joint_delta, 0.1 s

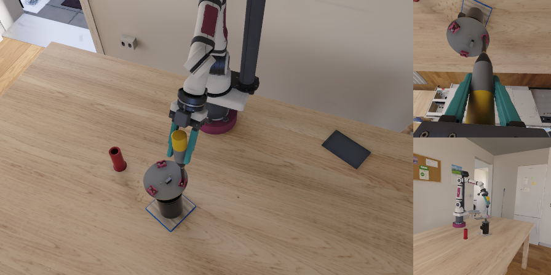R joints -11 -4 108 -27 56 9, 404 42 341, 50 -6 -87, 11 99 -1, 37. Camera 844 283 1118, -54 -20 -82, -34 94 -1

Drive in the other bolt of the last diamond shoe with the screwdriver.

R501501503502496501490
